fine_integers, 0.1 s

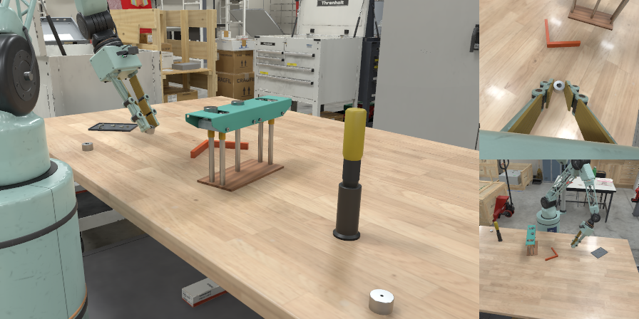R 615 46 68, -8 -53 -84, -99 14 1, 30. Base. Camera -567 -690 371, 90 33 -30, 35 -94 0
61458,4637,6785,17489,-20113,4986,2968,0,0,0

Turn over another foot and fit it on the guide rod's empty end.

62707,3291,7089,18636,-21244,3572,0,1,4,1
